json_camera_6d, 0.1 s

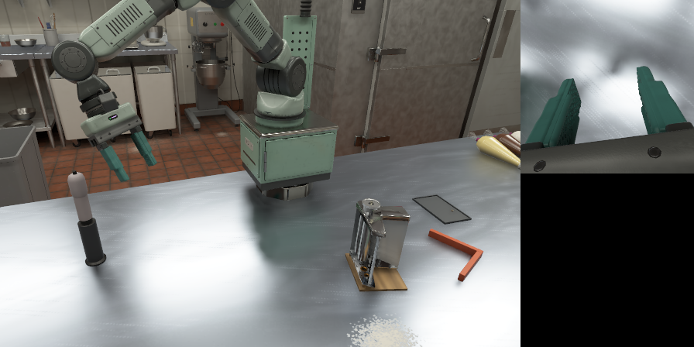R -253 -12 716, 41 87 27, -65 49 -58, 56. Camera 579, 1 -90 -44
{"arm": {"position": [-0.253, -0.012, 0.716], "rotation": [0.640, -0.065, -0.766, -0.649, 0.487, -0.584], "gripper": 0.056}}

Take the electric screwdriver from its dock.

{"arm": {"position": [-0.304, -0.025, 0.726], "rotation": [0.611, 0.048, -0.790, -0.734, 0.409, -0.542], "gripper": 0.056}}
